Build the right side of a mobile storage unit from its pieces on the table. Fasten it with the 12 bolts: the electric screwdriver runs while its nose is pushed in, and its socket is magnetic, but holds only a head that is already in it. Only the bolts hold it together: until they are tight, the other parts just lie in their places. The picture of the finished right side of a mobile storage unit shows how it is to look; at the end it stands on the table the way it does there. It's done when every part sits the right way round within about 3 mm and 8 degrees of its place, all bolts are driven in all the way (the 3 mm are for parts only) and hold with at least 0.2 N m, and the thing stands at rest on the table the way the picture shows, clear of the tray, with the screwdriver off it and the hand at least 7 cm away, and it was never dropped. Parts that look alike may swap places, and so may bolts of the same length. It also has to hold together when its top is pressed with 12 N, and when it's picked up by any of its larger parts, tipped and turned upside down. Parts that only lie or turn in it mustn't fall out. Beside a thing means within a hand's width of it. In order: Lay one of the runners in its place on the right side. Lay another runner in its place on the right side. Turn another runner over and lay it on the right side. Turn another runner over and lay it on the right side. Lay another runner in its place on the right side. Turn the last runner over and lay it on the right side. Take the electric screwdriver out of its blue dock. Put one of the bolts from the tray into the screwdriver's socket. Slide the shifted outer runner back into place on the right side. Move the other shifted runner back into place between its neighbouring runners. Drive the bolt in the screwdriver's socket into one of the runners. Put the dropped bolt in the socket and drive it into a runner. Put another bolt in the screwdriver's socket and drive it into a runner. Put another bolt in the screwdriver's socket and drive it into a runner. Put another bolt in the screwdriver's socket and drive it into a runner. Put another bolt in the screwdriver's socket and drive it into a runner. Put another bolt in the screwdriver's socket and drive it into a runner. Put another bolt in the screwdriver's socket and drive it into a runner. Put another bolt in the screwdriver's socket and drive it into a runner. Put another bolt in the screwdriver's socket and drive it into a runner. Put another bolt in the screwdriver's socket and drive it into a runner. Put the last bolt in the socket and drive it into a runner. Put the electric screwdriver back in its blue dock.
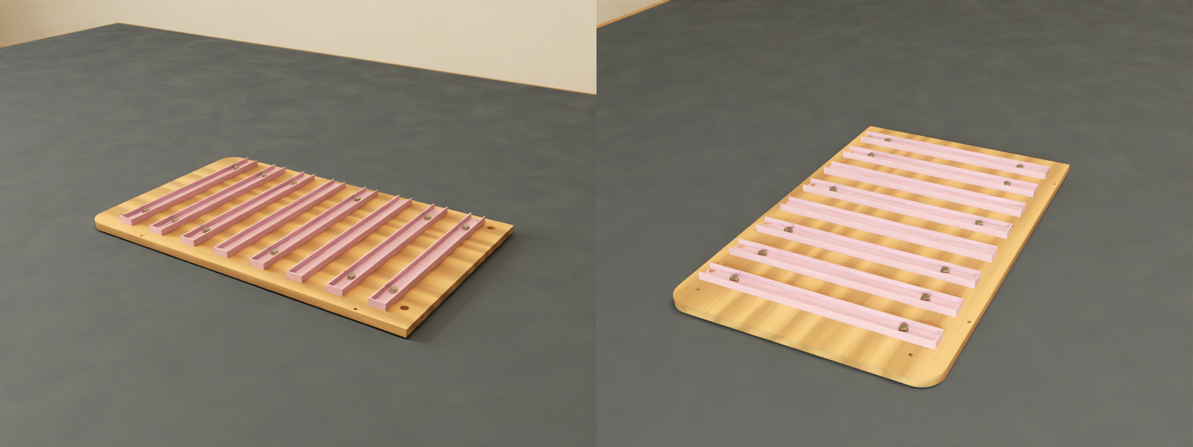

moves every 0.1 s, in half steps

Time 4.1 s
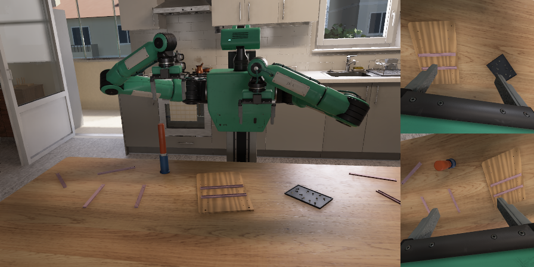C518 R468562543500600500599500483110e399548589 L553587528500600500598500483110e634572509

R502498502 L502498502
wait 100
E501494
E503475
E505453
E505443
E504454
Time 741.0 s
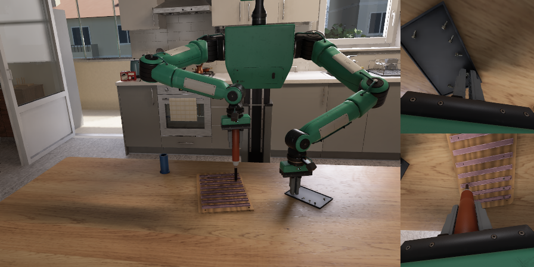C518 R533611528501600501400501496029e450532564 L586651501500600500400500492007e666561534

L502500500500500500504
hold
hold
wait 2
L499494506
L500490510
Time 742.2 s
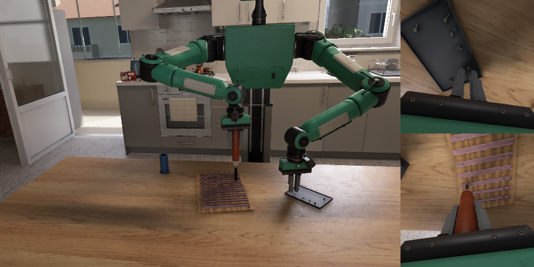C518 R533611528501600501400501496029e450532564 L586650504500600500400500492011e667560534

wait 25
R500498502 L500500502500498500503
R500500502 L498506502
R500502502 L499512504500496500497
R500504502 L501512504
R501504504 L500508502
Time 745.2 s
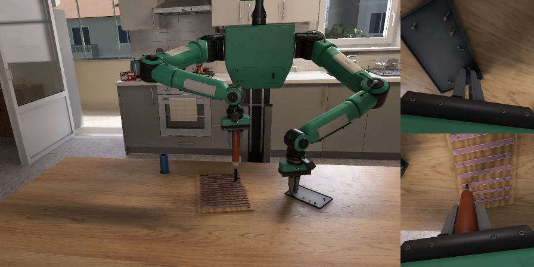C518 R533612528501600502400501496029e450533564 L586652504500600500401500490007e667562535

R500506502
R500504502
hold
R500502502 L500500502500500500493
hold
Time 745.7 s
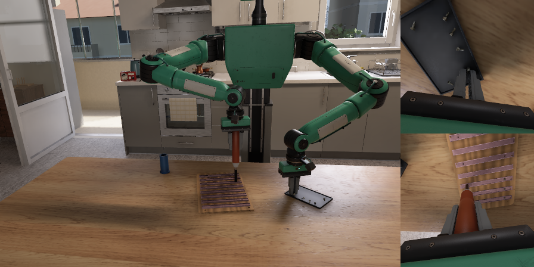C518 R533613528501600502400501496029e450533564 L586652504500600500401500489002e666562535

hold
hold
hold
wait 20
R500506502 L500490502500504500500
R500512502 L502476502500508500500
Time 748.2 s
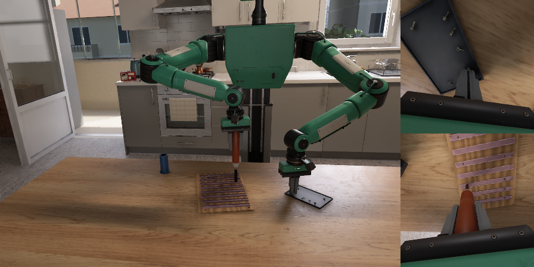C518 R533613528501600502400501496029e450534564 L586652504500600500400500490002e667562535

L500456502500526500500
R500508502498500500500 L497442505500546500500
L490440510496558511500
R498506500 L482450515492562526500
L479462518488562537500
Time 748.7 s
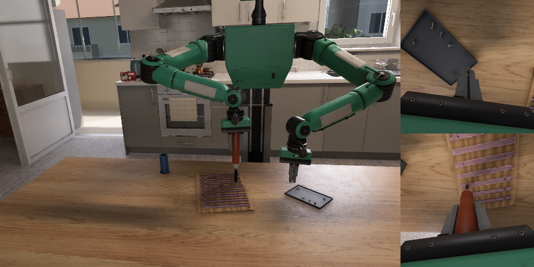C518 R533614528501600502400501496029e450534563 L584639506492600498405493530002e673555534

L473472521483560544500e555492525
L470482524480558546500
L468488524474556547500
R498506502 L465492520470552550500
L463492521466546551500
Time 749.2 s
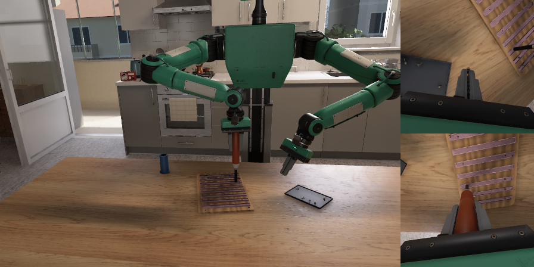C518 R533614528501600502400501496029e450534564 L576635511451587494442472576002e686555542

R498506502 L461494519462542549500
L456496518460538550500e513516516
R498508502 L460496513463530545500
L465498508468520538500
L469500508471516531500
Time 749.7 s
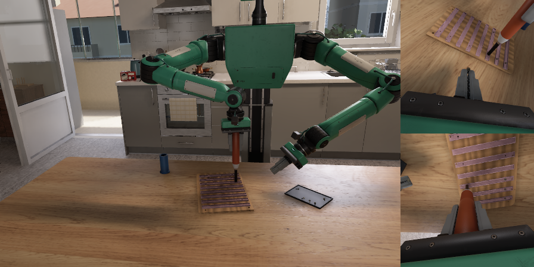C518 R533614528501600502400501496029e450534564 L566634515418557490478485596002e690562548

L467498506473512531500
L459498507476510537500e477636600
L448500505479506540500
L450500503484502535500
L459500499490500526500e445572554
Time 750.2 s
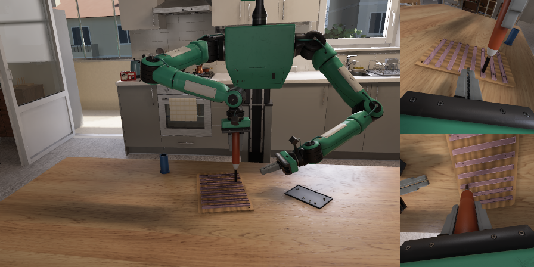C518 R533614528500600501400501496029e450534564 L555634516404527489488499599002e683592570

R498508502 L473500497
L487500498499500504500
L498498500
hold
hold
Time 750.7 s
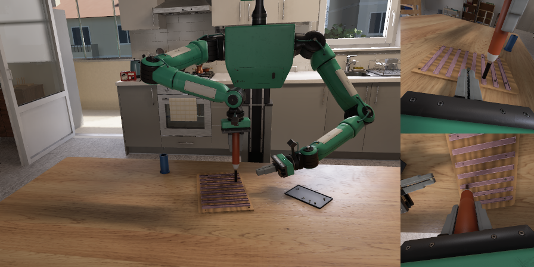C518 R533615528500600501400500496029e451534564 L552634515403521488488500599002e678596573

hold
R498508502
hold
hold
hold
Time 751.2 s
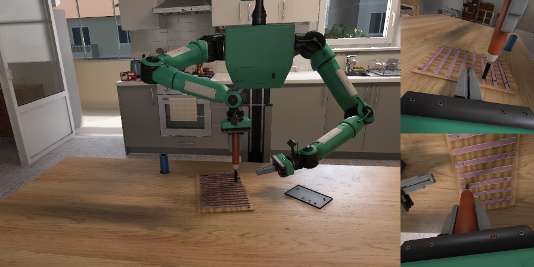C518 R533615528501600501400501496029e450535564 L552634515403521488488500599002e678596573

hold
hold
hold
hold
hold
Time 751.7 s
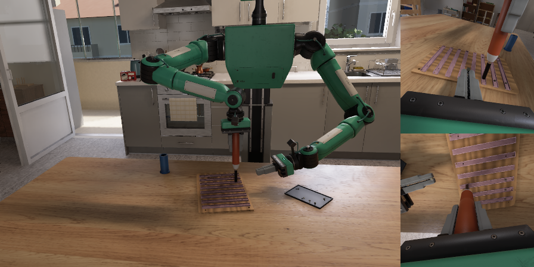C518 R533615528501600501400501496029e450535564 L552634515403521488488500599002e678596573

hold
hold
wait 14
R492500501499500496500
R484496501498500488500
R472496501498500478500e454502541
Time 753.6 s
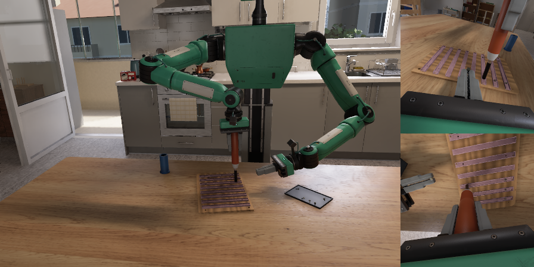C518 R531614528504600502400505496029e448535566 L552634515403521488488500599002e678596573

R462500501499500472500
R455506500500500465500
R455510498500500465500
R459510499500500467500
R465510500499502474500
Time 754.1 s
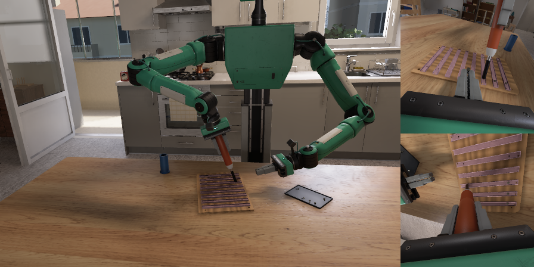C518 R520616528535594503406535496029e433539583 L552634515403521488488500599002e679596573

R474508501499502480500
R482504501498500486500
R488492500
R496476501498500502500
R510452498498500514500
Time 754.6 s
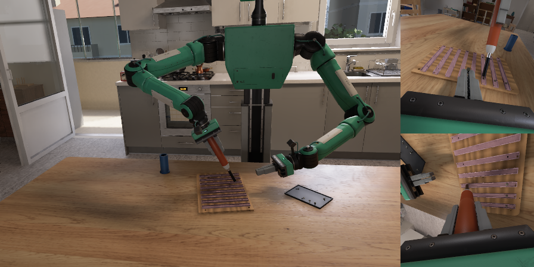C518 R516616527544590502410544496029e428540590 L552634515403521488488500599002e679596573

R524434500500500524500
R542424497500500533500e537446433
R556424496498500537500
R570432492499500539500
R502498502500500500500
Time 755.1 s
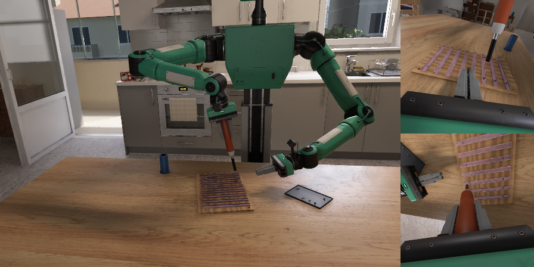C518 R527598526517599502402517496029e439527573 L552634515403521488488500599002e679596573

hold
hold
hold
hold
R504496501
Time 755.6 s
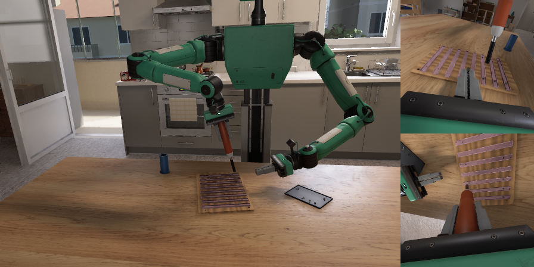C518 R523602527524597502403524496029e435530578 L551634515403521488488500599002e679596573

hold
hold
R498496502
hold
hold
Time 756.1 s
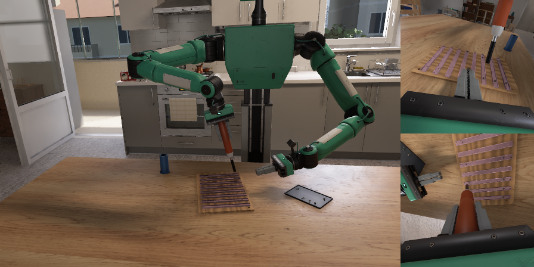C518 R523602527524597502403524496029e435530578 L552634515403521488488500599002e679596573

hold
hold
hold
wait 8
R512488500499500506500
R550458495500500522500
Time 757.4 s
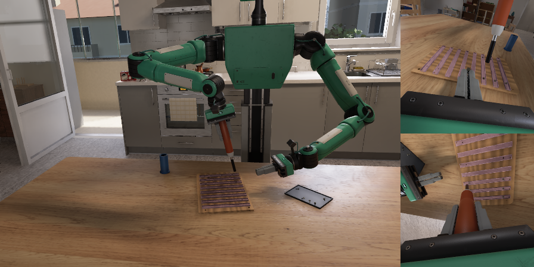C518 R523601526522597502403522496029e436530577 L552634515403521488488500599002e679596573

R585432489500500536500e598444398
R596426481500500533500 Le498500498
R589438476498500521500e600456422
R576468472500502510500
R564488469498502502500
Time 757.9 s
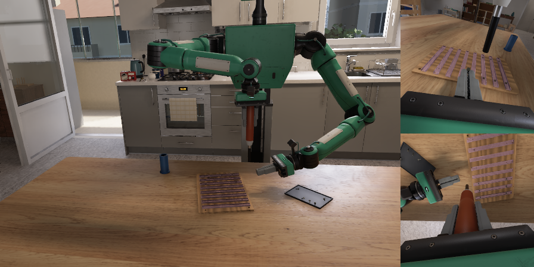C518 R547587520500600502400500497029e460518555 L552634515403521488488500599002e678596573

R543512478
R524514486
hold
R502498502
hold
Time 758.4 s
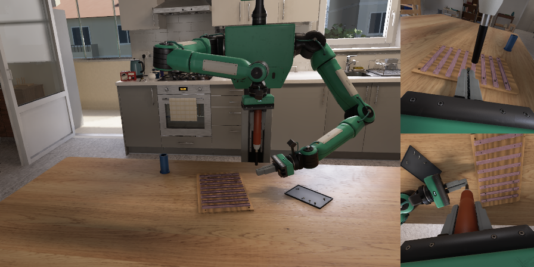C518 R552590517500600501400500497029e467521552 L552634515403521488488500599002e678596573

R500496502
hold
hold
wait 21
R500502500
R499508494
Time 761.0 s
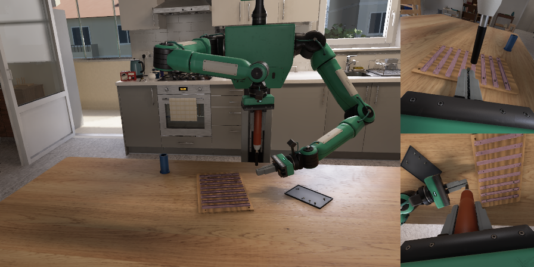C518 R552590517500600501400500497029e467521552 L552634515403521488488500599002e678596573

R499512494
R501512496
R502510500 L500496502
hold
hold
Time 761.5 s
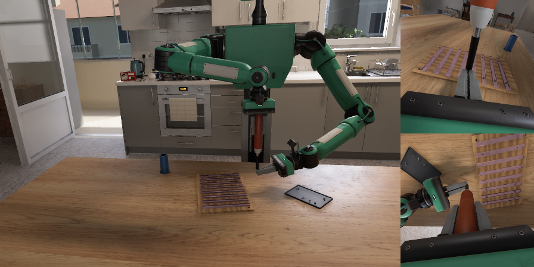C518 R552593515500600501400500497029e468523551 L552634515403521488488500599002e679596573

hold
hold
R498496502
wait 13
R498498502
R500502502
R500506502
R500508502
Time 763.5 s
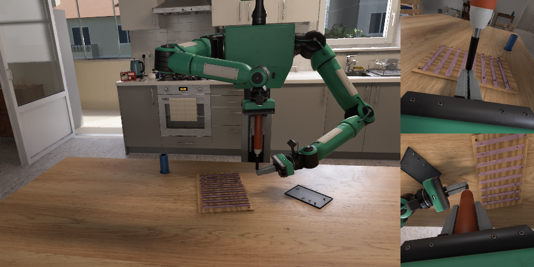C518 R552594515500600501400500497029e468523551 L552634515403521488488500599002e679596573

R500510502
R501510504
R501510504 L496492503499500508500
L496492501497500517500
L494492503496500525500
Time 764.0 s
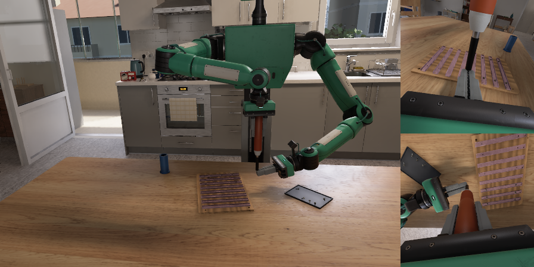C518 R552595515499600501400499497029e469524551 L552634515402517488488500599002e677598576

L494492501497500527500
L496494503498500521500
hold
R498500502 L498492502500498498500
R499496504 L500494502502500487500
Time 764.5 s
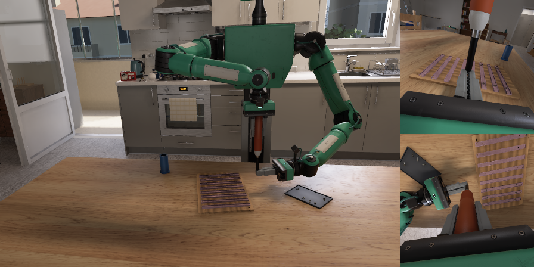C518 R552595515500600501400500497029e468524551 L551634515401506488488499599002e672604583

R499496504500500500500 L502494502502500486500
hold
hold
hold
hold
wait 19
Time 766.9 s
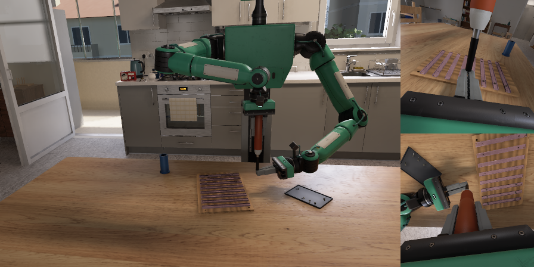C518 R552594515500600501400500497029e468523551 L552634515402512488488499599002e675601579

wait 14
L498496502500500500514
L498496502500500500512
hold
hold
hold
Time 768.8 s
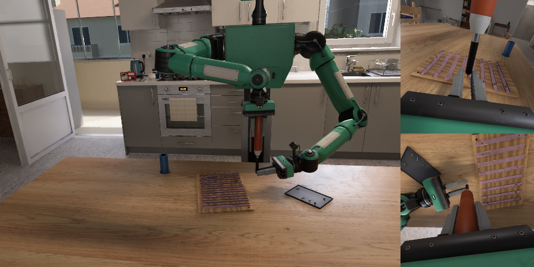C518 R552595515500600501400500497029e468524551 L552634515401512488488499599014e675601579

hold
R496492501 L507498503
R486486500 L521496502500500498500
R471496497 L538496499494502489496
R453526496 L553498491479506471500
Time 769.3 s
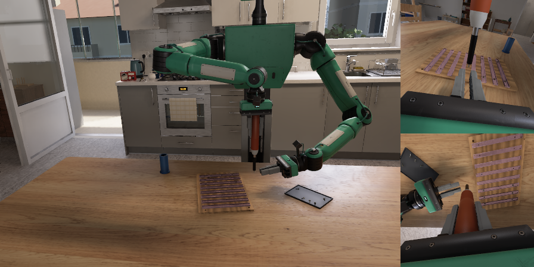C518 R548595515500600501400500497029e466523552 L557633515402518489489503599010e679599578

R438552497 L560500483465510453500
R430558496 L561504477460516444500
R438550497 L558506474459522440500
R455536500 L554504474461528438500
R476522500 L552502473463532438500
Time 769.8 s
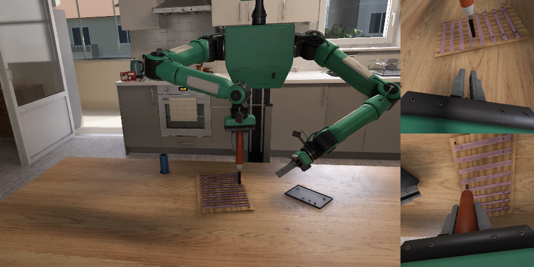C518 R534609513500600502400500497029e457530558 L572635508421560491518538591010e693570555

R490508502 L552504473465536439500
L550506475469540440500
L548504475474546442500
L545504476478550443500
L545504476482554444500
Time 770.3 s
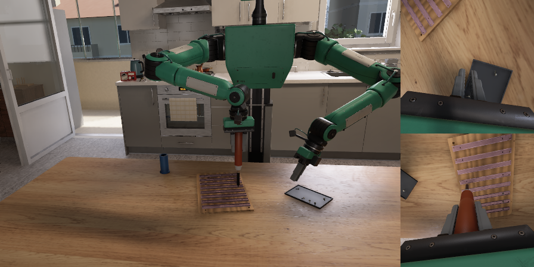C518 R533609513500600501400500497029e456530559 L586637500458591495570535563010e688554542

L548506475486556444500
L548506473491558447500
L552510473494562454500
L558516470498568464500
L564526469499566474500
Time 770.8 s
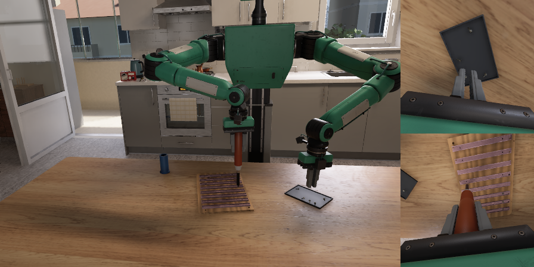C518 R533609513500600501400500497029e456530559 L600640492496600499599504511010e677546533

R500496502 L565536468500558486500
L559544475499544496500
L538540487500522500500
L516528497
L502514502
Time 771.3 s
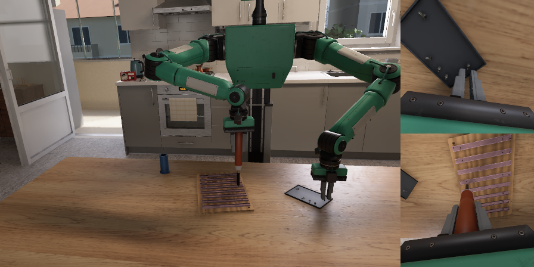C518 R533609513500600501400500497029e456530559 L610650487500600500599500486010e677548534

hold
hold
hold
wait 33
R500498498e505496495 L499498504498500498500
R501500492 L499498504495500497500e493494493
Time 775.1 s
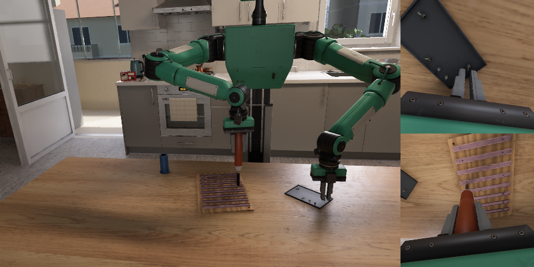C518 R533610513500600501400500497029e456530559 L610650487501600499599499486010e677549534

R500500490 L501498506493500493500
R500500490 L499496506488498492500
R499502494 L499498508488498492500
R498502498 L499498506490498492500
R498500502 L501500506
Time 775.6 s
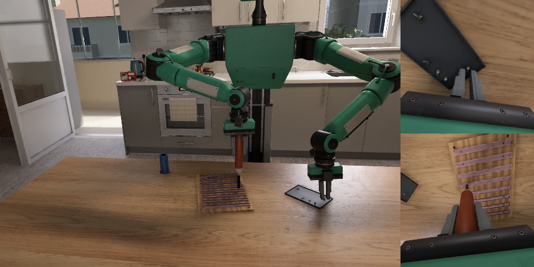C518 R533611510500600501400500497029e458530558 L610650488508599491599491488010e676547533

L499504506
L501506506
L501508504
hold
hold
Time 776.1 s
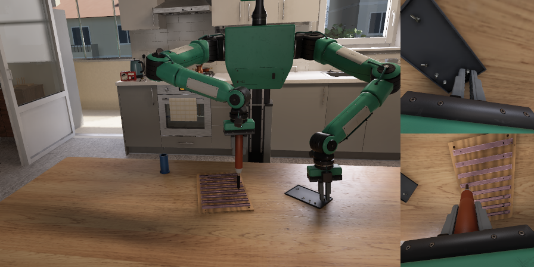C518 R533611510500600501400500497029e457530558 L611652489508599491599491488010e676548533

L498498502500500500497
hold
hold
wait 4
L497494507503500504500
L494488511507500507500
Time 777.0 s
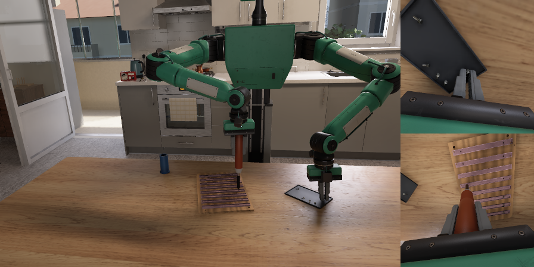C518 R533611510500600501400500497029e457530558 L610651489506600492599493488006e676548533

L492492514512500510500
L492500514512500512500
L496504511510500508500
L499502504503500504504
hold
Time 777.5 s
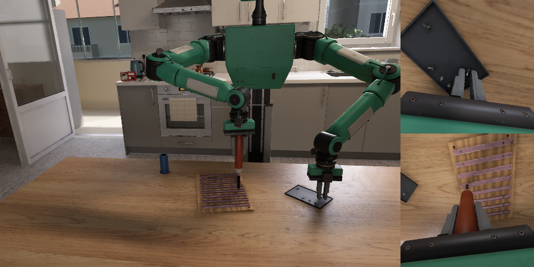C518 R533611510500600501400500497029e457530558 L609652491499600499599501487010e678549534

hold
hold
L500496502
L500492498
L497486492
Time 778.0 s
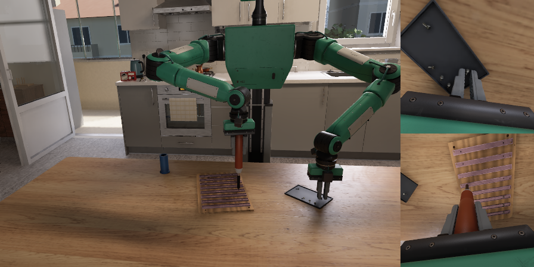C518 R533611510500600501400500497029e457530558 L609651491500600499599500487010e678548534

L497486494
hold
hold
L500498502
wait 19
L500498502500500500503
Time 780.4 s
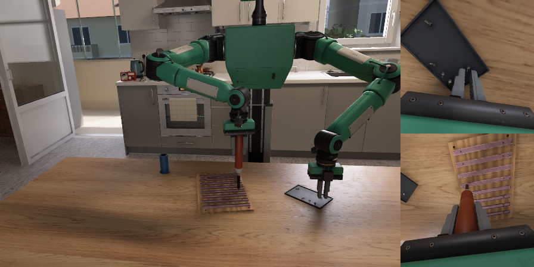C518 R533611510500600501400500497029e457530558 L608650490499600499599500487011e678548533

L498500502500504500500
R500500502 L498504500500510500495
R500502502 L498508500500512500500
R500504502 L498508500
R501504504 L498508500500504500500
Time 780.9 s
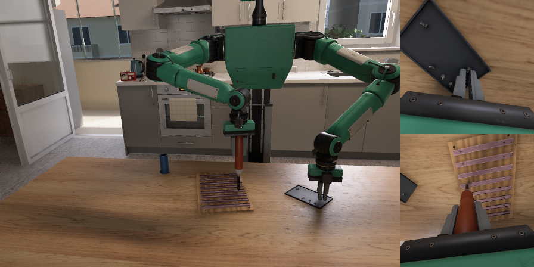C518 R533612510500600502400500497029e458531558 L608651490499600500598501481007e677549533

R501506504 L500506500
R501504504
hold
L498498502500500500493
hold
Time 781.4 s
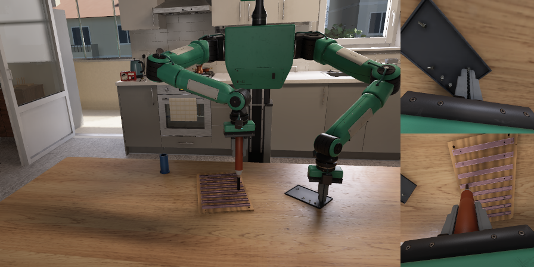C518 R534613511500600501400500497029e458531558 L608652490499600500598501480002e676549533

hold
hold
hold
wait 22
R498502502 L500492502500498500500
R498508502 L500478502500496500500
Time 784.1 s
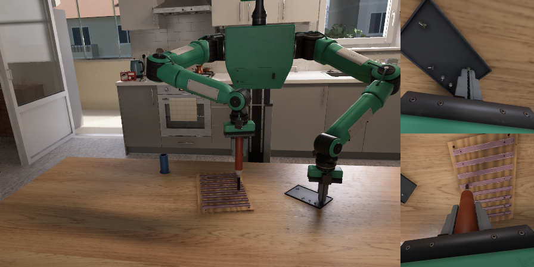C518 R534613511500600501400500497029e458531558 L608652490499600500598501481002e676549533

R498510502 L495458505500486500500
R498508502 L488438512500464500500
L475434521501444504500
R498506502 L460442527500432512500
L453458535504430522500
